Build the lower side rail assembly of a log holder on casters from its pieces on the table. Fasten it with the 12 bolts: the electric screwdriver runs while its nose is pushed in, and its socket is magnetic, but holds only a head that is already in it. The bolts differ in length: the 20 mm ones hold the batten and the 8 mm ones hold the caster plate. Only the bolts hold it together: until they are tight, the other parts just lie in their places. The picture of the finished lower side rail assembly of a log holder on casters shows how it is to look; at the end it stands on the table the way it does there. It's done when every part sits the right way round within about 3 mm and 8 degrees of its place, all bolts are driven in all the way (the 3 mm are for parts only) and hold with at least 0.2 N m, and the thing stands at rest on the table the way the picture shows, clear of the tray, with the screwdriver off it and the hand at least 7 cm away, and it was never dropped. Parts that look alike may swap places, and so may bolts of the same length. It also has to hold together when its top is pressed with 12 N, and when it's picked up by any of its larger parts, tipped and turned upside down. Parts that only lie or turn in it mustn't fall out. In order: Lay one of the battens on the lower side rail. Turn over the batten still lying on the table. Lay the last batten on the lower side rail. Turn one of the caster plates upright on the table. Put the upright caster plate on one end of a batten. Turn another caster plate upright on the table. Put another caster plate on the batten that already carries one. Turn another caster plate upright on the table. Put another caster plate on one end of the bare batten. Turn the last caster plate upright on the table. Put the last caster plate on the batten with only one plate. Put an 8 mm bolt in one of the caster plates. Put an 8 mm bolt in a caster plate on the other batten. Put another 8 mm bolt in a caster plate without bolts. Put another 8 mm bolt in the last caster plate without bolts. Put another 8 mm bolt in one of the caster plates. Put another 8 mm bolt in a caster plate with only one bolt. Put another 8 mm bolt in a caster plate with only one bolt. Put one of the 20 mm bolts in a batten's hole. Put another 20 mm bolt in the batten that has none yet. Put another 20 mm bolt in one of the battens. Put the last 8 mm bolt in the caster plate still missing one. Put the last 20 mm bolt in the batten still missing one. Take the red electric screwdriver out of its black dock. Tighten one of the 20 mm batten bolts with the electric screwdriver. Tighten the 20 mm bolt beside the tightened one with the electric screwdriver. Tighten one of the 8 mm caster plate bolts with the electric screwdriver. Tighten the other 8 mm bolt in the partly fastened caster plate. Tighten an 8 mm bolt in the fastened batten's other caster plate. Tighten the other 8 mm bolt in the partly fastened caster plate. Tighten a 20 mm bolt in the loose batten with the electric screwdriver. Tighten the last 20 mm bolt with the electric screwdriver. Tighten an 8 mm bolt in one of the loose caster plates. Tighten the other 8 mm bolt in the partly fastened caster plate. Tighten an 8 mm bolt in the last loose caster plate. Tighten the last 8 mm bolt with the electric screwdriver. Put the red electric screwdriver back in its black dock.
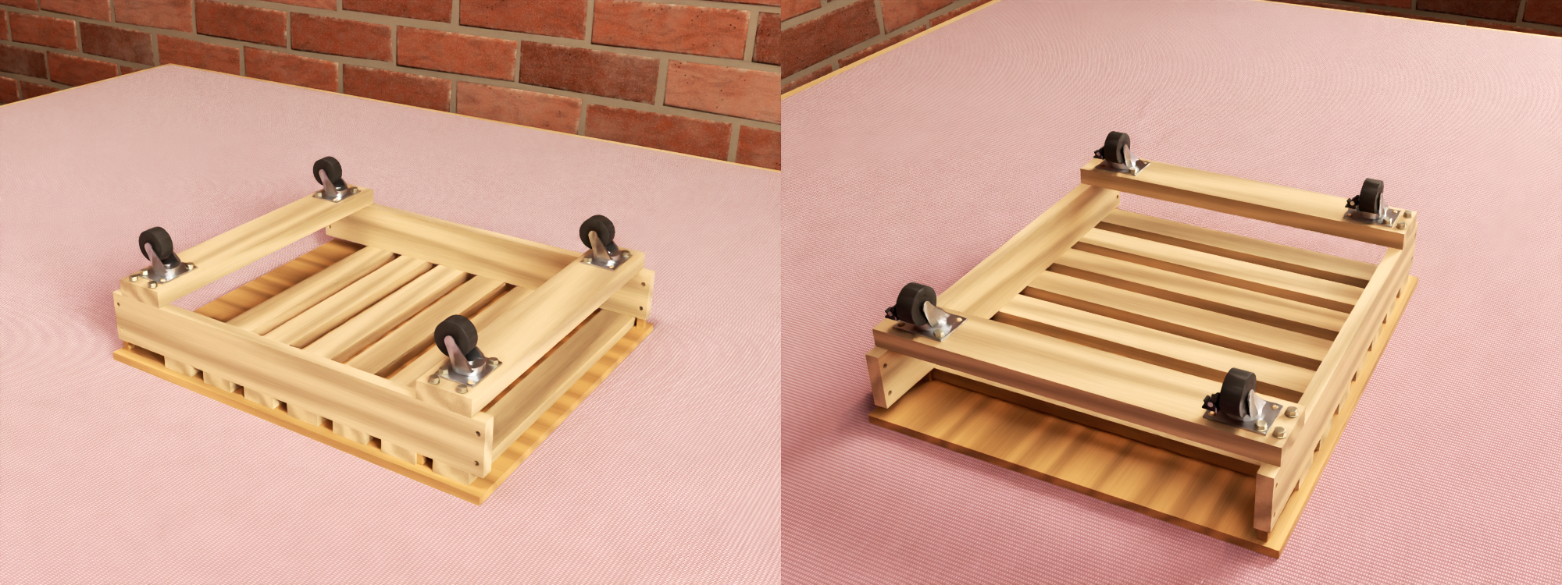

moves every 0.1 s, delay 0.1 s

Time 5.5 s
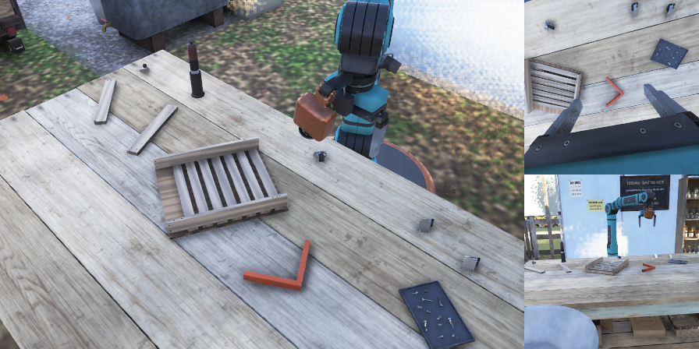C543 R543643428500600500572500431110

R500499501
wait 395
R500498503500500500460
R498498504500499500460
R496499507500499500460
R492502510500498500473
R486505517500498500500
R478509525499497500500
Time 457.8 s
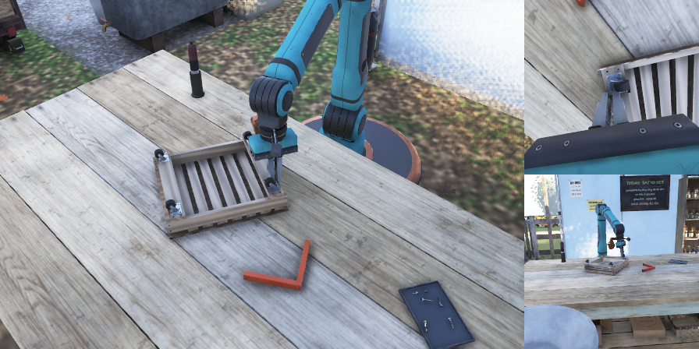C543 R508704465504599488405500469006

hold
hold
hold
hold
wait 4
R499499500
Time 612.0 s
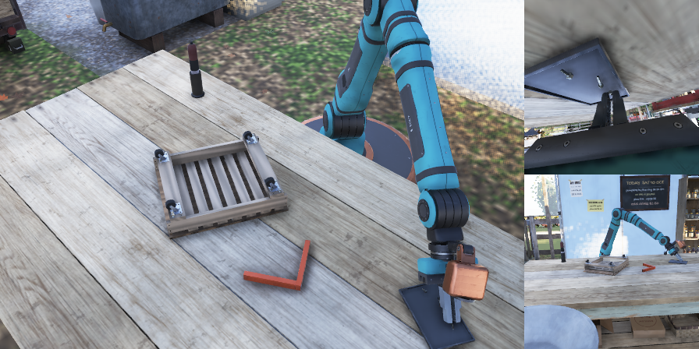C543 R599719372506571430600500509006

R497490503501500500500
R493487504503500500500
R483482508506500501500
R473479512510499502500
R461476516513498503500
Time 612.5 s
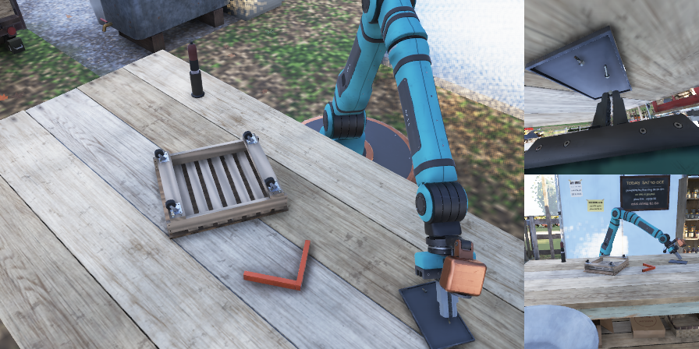C543 R593713374506576435600501509006

R452476519515498503500
R447479521515498503500
R445483523516498503500
R444487523516498504500
R442490524516498504500
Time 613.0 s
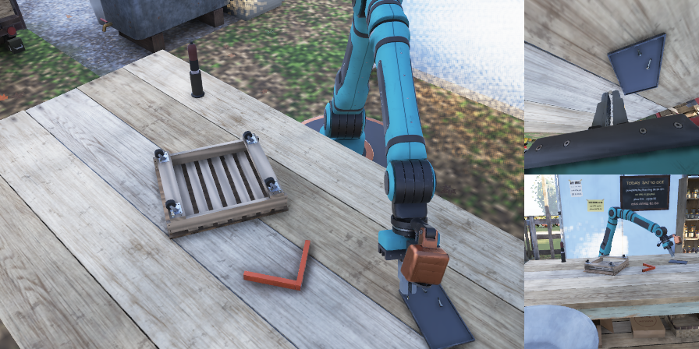C543 R570705384504589455599502514006

R441492524516498504500
R441494524516498504500
R441495523517498504500
R441496523517498504500
R441496523517499504500
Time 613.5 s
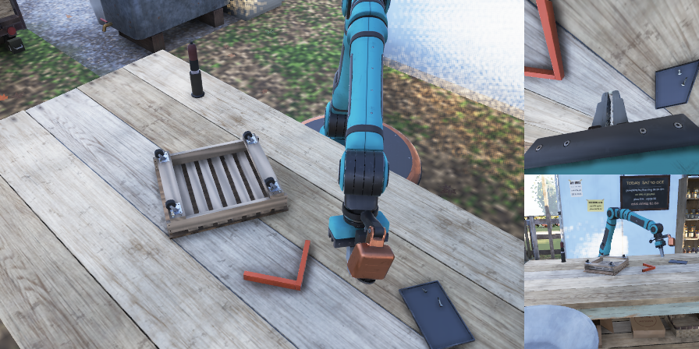C543 R544702394501598479598503518006

R441495524516499504500
R442496523516498504500
R441496523516498504500
R442496523516498504500
R442496523517498504500
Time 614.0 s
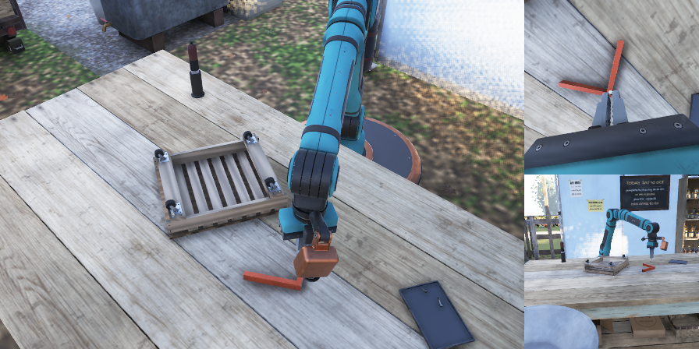C543 R517701405496600503598503522006

R442496524517498504500
R441496524517498504500
R441496524516498504500
R441495523516498504500
R441495523516498504500
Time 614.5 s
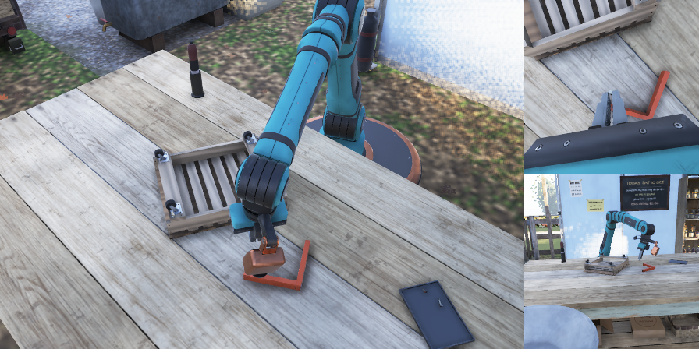C543 R491699415491596528597501526006

R441494524517498504500
R442494524517498504500
R442492524517498504500
R446492522515498504500
R452492520514498504500
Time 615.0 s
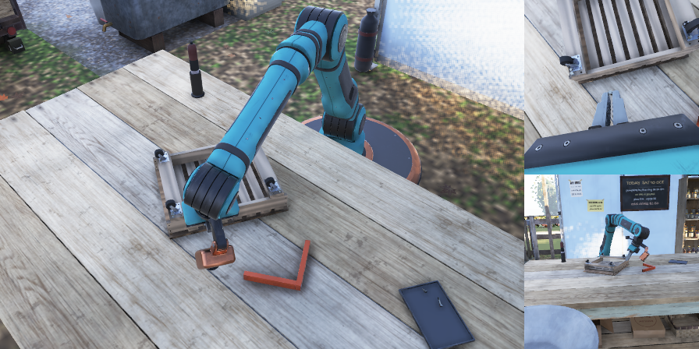C543 R465697426486585551596499529006

R462494517511498504500
R471498513508499503500
R481503510505499502500
R489507508
R495509506
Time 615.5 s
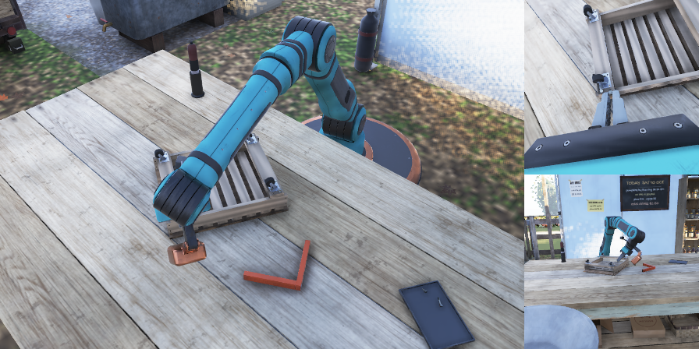C543 R453697432482578560595498530006

R498507504
R499505503
R499504502
hold
hold
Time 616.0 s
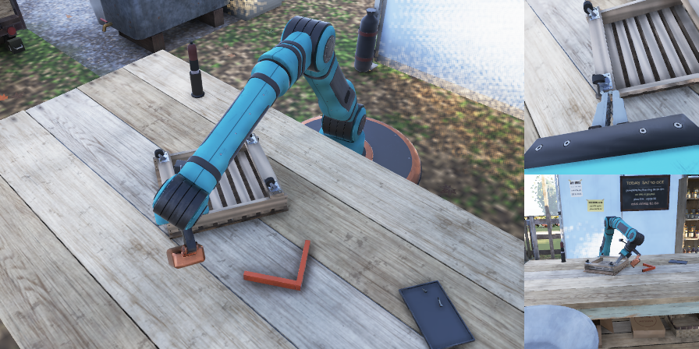C543 R452700433482578560595499530006

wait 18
R500499502
R500500504
R499500505
R499501506
R499501505
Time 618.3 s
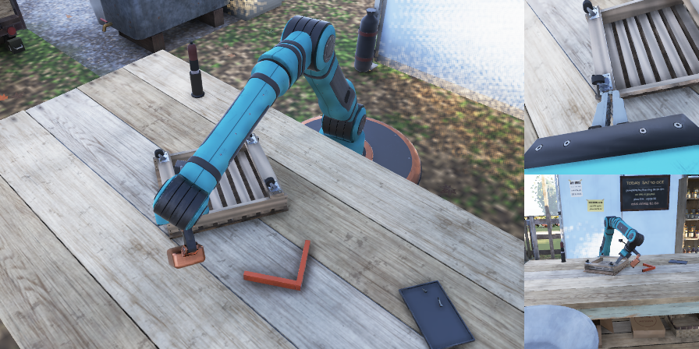C543 R452700433482578560595499530006

R499501504
hold
R500500502
hold
hold
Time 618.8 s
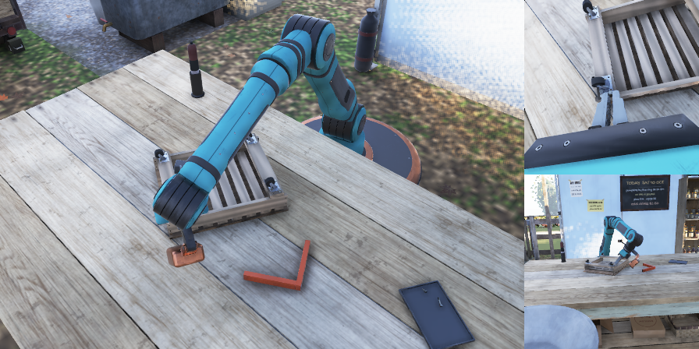C543 R451701434482578560595499530006

R500499501
hold
hold
R500499501
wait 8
R499500502
R499501502
R500501501
R500501501
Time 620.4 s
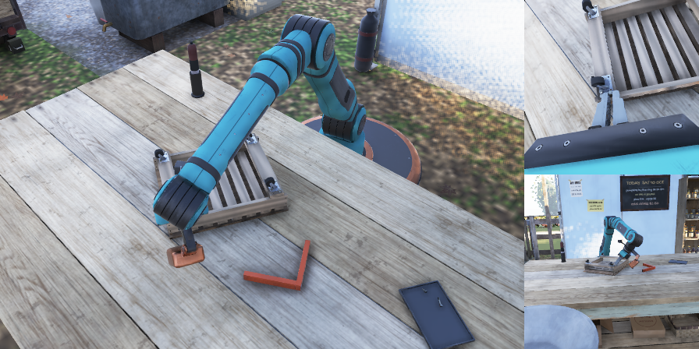C543 R451702435482578560595499530006

R500501501
R500501501
R500501501
R500501501
R500501501
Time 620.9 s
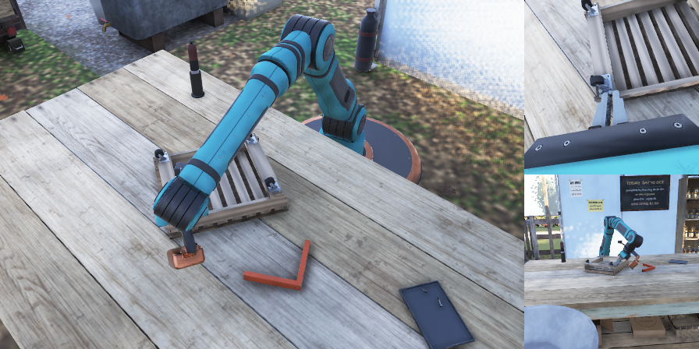C543 R451703434482578560595499530006

R500501501
R500501501
R500501501
hold
R500500501
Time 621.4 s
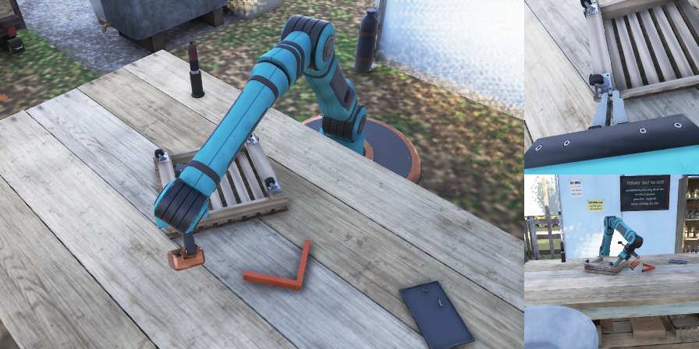C543 R451704434482578560595499530006

hold
hold
hold
hold
hold
